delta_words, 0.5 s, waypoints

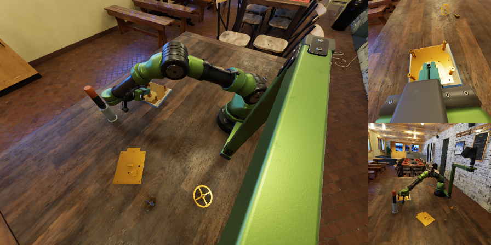R -207 469 523, 37 54 76, 90 0 -44, 7. Camera 534, 0 83 55, 100 0 0

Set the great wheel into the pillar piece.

R right 2 down 1 near 2 ccw 5 close 7
